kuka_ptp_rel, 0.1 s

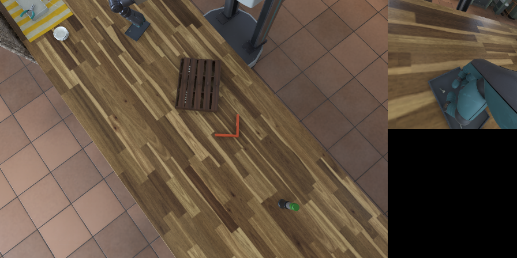R joints 20 77 224 1 -101 -156, 622 -225 24, 10 -27 -96, -74 63 -25, 0, tips 18 35 104, 19 61 104, 7 36 86, -8 31 78, -19 32 70. Torso joints 663. Base. Camera 926 781 1434, -11 -17 -98, -79 61 -2

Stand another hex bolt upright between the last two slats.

PTP_REL {A1 -0.02, A2 -0.15, A3 0.4, A4 -0.11, A5 0.21, A6 -0.28}
